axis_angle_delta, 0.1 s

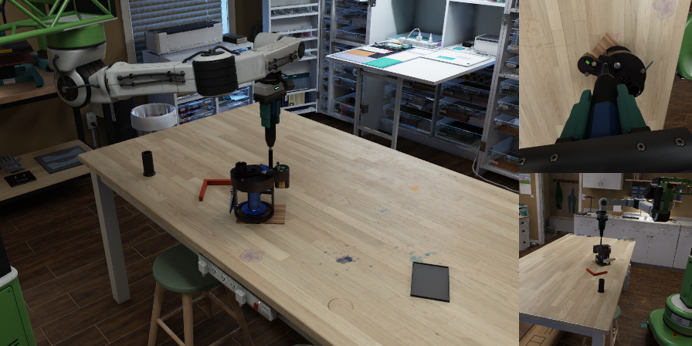R 741 -306 328, 0 0 -100, -99 17 0, 32. Base. Camera -538 -1094 896, 75 49 -44, 54 -84 -2

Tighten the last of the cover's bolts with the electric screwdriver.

position: 0.0 0.0 0.0; gripper: 0.0
base: 0.0 0.0 0.0
